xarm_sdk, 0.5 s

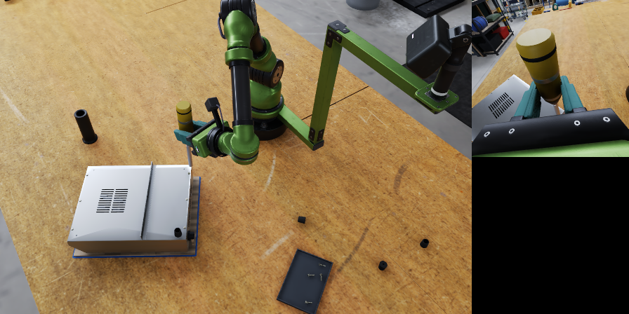R 322 106 233, 19 -89 -41, -98 -20 -1, 36. Camera 634 804 997, -36 -55 -75, -83 56 -1
arm.set_servo_cartesian([321.6, 105.8, 232.9, -179.0, -66.1, -79.3])
arm.set_gripper_position(327)

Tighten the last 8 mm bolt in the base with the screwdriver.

arm.set_servo_cartesian([331.0, 108.8, 219.9, -178.9, -66.2, -79.4])
arm.set_gripper_position(3)
